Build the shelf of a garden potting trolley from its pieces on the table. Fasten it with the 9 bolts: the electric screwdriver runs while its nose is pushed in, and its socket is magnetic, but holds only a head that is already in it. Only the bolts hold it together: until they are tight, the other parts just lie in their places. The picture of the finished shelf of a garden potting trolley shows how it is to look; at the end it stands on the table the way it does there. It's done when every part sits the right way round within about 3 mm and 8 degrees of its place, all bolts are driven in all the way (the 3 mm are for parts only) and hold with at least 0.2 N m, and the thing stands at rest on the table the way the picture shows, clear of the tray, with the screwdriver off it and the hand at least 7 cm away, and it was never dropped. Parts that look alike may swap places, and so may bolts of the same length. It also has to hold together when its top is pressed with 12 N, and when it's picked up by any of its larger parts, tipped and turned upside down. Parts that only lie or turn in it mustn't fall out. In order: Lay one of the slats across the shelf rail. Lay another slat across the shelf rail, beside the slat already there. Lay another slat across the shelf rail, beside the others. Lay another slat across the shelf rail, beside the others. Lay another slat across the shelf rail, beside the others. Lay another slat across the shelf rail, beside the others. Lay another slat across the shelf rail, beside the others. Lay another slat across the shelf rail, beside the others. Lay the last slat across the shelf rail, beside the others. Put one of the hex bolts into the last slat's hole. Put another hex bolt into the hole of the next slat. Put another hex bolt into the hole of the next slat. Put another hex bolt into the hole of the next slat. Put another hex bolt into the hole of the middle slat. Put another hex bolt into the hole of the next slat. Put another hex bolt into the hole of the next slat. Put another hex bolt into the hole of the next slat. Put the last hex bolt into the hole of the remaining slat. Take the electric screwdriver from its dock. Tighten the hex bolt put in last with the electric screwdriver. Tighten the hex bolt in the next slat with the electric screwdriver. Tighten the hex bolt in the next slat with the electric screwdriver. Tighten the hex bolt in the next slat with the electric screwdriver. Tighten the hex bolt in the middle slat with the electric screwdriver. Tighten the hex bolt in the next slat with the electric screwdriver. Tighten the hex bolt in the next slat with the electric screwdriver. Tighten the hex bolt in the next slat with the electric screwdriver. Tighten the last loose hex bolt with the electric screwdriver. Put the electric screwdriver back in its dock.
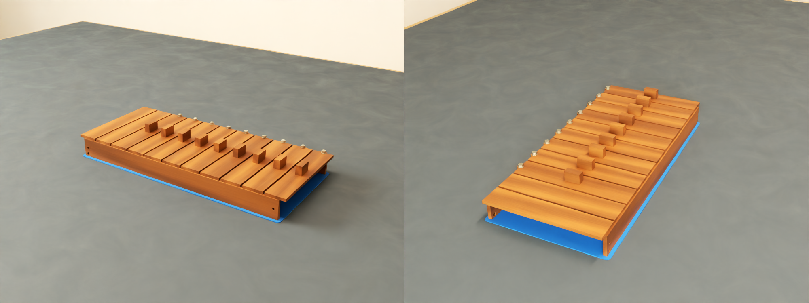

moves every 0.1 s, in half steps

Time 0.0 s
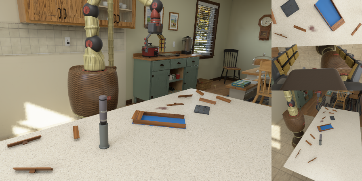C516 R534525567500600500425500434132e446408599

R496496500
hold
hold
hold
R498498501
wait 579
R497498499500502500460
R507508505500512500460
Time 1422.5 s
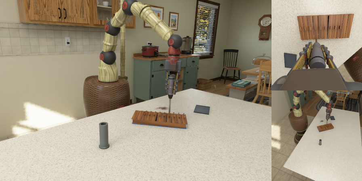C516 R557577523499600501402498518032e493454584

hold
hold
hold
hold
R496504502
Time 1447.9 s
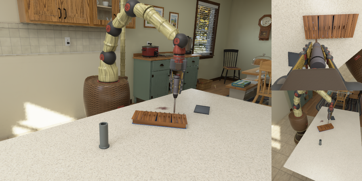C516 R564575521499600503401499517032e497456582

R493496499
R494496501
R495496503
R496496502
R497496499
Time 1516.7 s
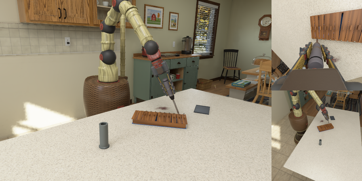C516 R556579523543590494411543516032e477449591

R527474495504500516500
R546478489504500525500
R560482488505500531500
R564482488505500534500
R562482489504500532500
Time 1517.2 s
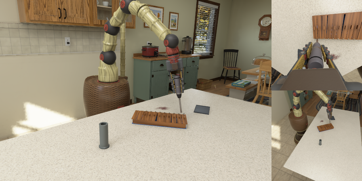C516 R569575521519598499403519517032e490451585

R554486491504500528500
R545488491503502523500
R528492494502502517500
R512496498503500510500
R500498500
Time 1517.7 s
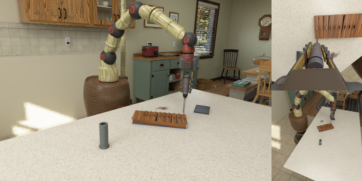C516 R578574519502600502402501518032e504460580

R500498500
hold
hold
R500496500
hold
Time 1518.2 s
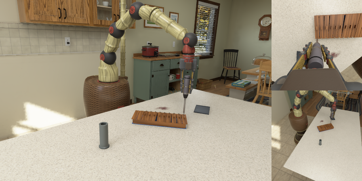C516 R579574519502600502402502518032e504460580

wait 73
R497496499
R496498497
R496500497
hold
R496496502
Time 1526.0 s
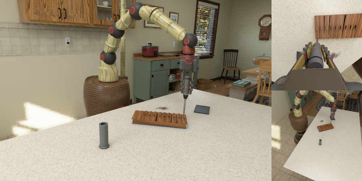C516 R579575519502600502402502518032e505461579

R496496502
hold
R498498501
R497498499
R496498497
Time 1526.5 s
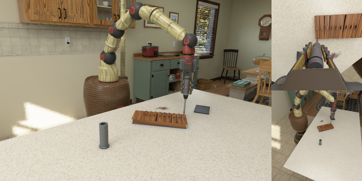C516 R579575519503600502402502518032e505461579

hold
R494498497
R494496497
R494496497
hold
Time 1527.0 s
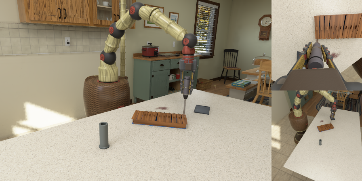C516 R579575518503600503402503518032e505461579

R496496497
R495496498496500502500
R496494500
R495494503
R495496503
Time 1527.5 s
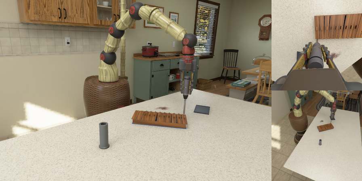C516 R579575518503600502402503518032e504461579

R495496503
R496496505
hold
hold
R497494499
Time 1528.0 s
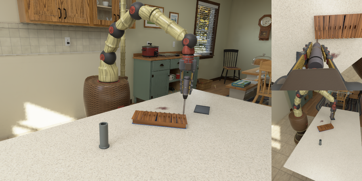C516 R578576519502600501402502518032e504461580

R496494497
R496496497
R495496498
R496498500
R495496503
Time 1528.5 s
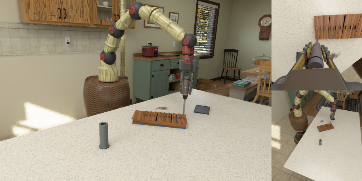C516 R578576518503600502402502518032e504461579

R496496502
R497496499
hold
hold
hold
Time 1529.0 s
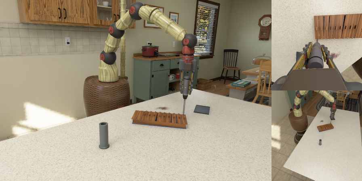C516 R578576518502600502402502518032e504461579

R496496502
hold
hold
hold
hold
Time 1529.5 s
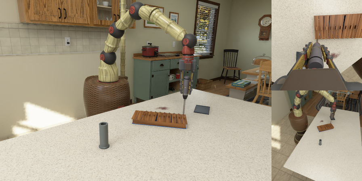C516 R578576519502600502402502518032e504461579

hold
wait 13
R497498499
R497502499
R496504500
R496504502
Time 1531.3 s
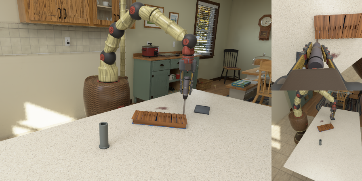C516 R578576519503600502402502518032e505461579

hold
R496504502
hold
R496506500
hold
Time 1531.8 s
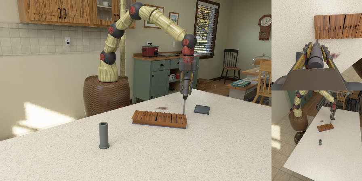C516 R578576519503600502402502518032e505461579

hold
hold
R495506503
hold
hold
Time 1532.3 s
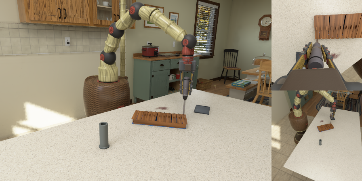C516 R578577519503600501402503518032e505461579

R496504500
hold
hold
hold
hold
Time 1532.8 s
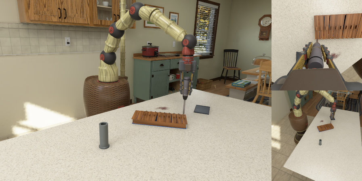C516 R578577519503600502402502518032e505461579

hold
hold
hold
hold
R496504502
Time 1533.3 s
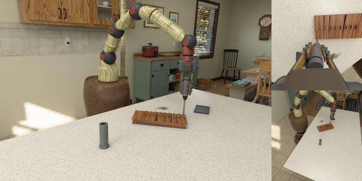C516 R578577519503600502402502518032e505461579

R496506502
hold
hold
R496504502
hold
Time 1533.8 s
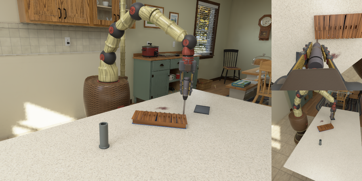C516 R578577519502600501402502518032e505461579

hold
R496506502
hold
hold
hold
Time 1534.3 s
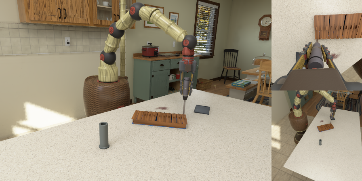C516 R578577519502600501402502518032e505461579

hold
hold
R495506503
hold
hold
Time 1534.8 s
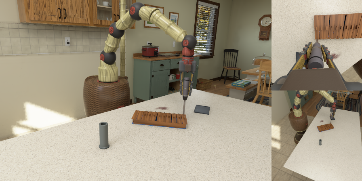C516 R578577519503600501402502518032e505461579

R496504502
hold
R496506502
hold
hold
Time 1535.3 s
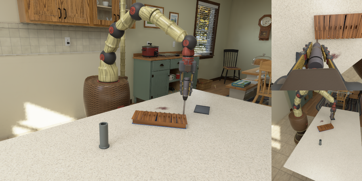C516 R578578519502600501402502518032e505462579

hold
hold
hold
R496506502
hold
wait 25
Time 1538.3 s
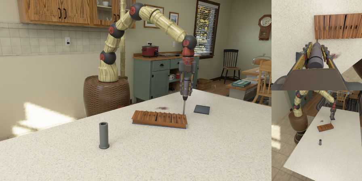C516 R578578519502600501402502518032e505462579

R494500501499500498500
R492494502498500496500
R481492503495500487500
R464498506495500473500
R452500508494500464500
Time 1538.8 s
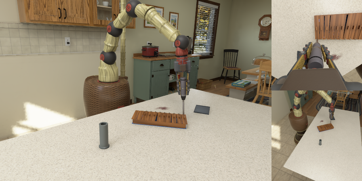C516 R574577520516599499403515517032e499457582

R448502510492502461500
R451508511492502464500
R455510509493500465500
R464508506496500475500
R480502502498500488500
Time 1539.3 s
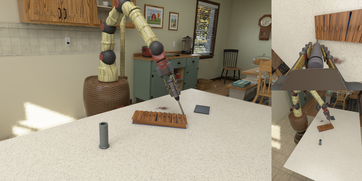C516 R563580522544589494412545516032e482451588

hold
hold
hold
hold
hold
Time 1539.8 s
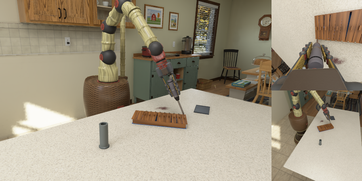C516 R563580522544589493412545515032e481451588

hold
hold
hold
hold
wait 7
R496494502
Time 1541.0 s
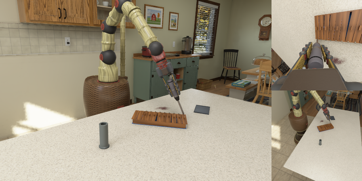C516 R563580522544590494412544515032e481451588

R496492502
R496488500
R497482499
R497478499
R496474500
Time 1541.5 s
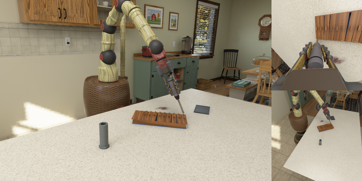C516 R563578522544590493412544515032e480449589

R492460498501502502500
R484440491500502504500
R467426472504506507500
R448426458507510508500
R432436441507512510500
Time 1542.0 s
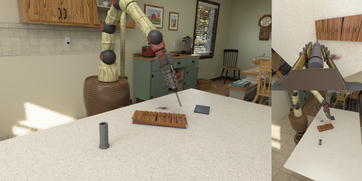C516 R557564517540592494411540520032e476445592

R423448433507514510500
R418462428507516510500
R418470428507518510500
R416474429506518511500
R415476428506518511500
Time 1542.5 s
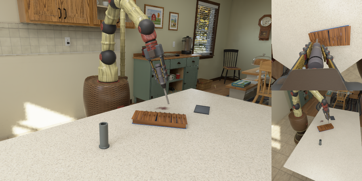C516 R538555499532595495412531535032e471444586

R414478429506516511500
R414480429506516511500
R415478428506518511500
R417480427504518512500
R417478427504516512500
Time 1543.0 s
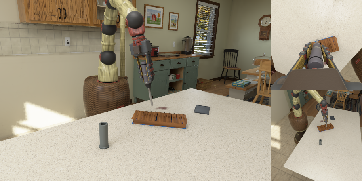C516 R517550481523597497415521549032e467447576

R416478429503516510500
R416476429503516510500
R416480429503516510500
R418478428503514510500
R418480428501514511500
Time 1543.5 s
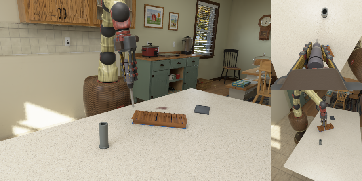C516 R496546462514599498421512560032e463453563

R419480430501514511500
R418486433501514511500
R423492437501512511500
R433500443500510509500
R447510456499508507500
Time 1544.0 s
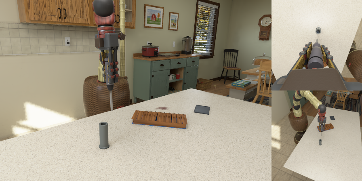C516 R476544444506600499428505569032e459463549

R461518469499506507500
R478518485
R492510498
R499504503
R500502504
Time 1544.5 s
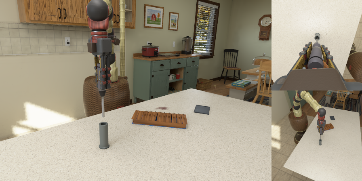C516 R470549440502600499430502571032e457467544

hold
R499500503
hold
R500496504
hold
hold
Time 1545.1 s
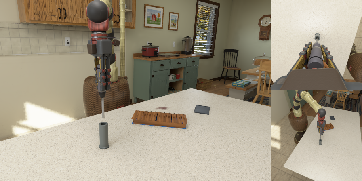C516 R470550440503600499429502571032e457468544

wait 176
R499498503
R499512503
R502528504
R499542503
R498548501498500501500
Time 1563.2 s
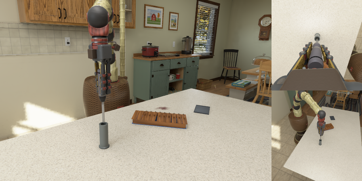C516 R470556439502600499429502571032e458469543

R496552502
R500552504
R500552504
R502552504
R500550504
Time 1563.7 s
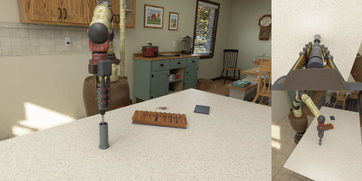C516 R470571439502600499429502571032e458473541

R500546504
R499534503
R499526503
R499516503
R500508504
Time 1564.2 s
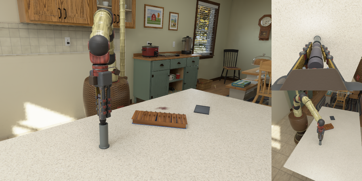C516 R470581439502600499429502571032e458476539

R499504503
R499504503
R498506501
R498506501
hold
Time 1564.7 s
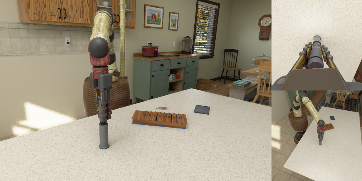C516 R470583440503600499429502571032e458477538

hold
hold
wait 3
R497502499499500503530
hold
hold
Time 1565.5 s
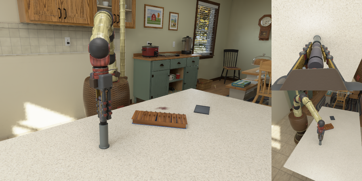C516 R470583440502600500429502571032e458478538

hold
hold
hold
hold
R501492506
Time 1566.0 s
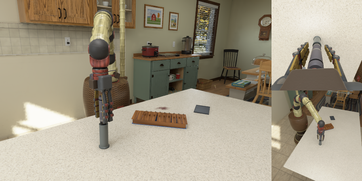C516 R470584439502600499429502571062e458478538

R500490504
R499474503
R501450502
R501420502
R502404504
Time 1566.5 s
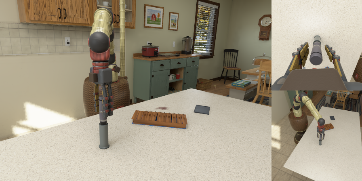C516 R470575439502600499429502571062e458474540

R502396504
R502402504
R502416504
R499430503
R499448503
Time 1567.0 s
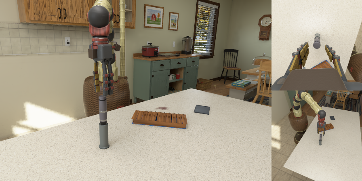C516 R471554439502600499429502571062e458469543

R499462503
R500482504
hold
hold
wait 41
R499492503
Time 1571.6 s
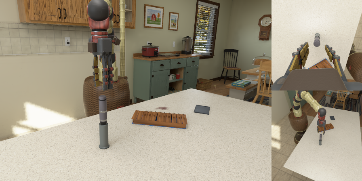C516 R470549439502600499429502571062e458468544

R499482503
R504470507
R518458524500496500500
R536454546498492501460
R555462568498488501460
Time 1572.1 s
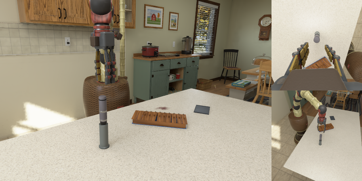C516 R474542443502600499428502569062e459463548

R567472582500486500460
R572484586500484500500
R573490585500482500500
R573496585502482499460
R575494584503482501467
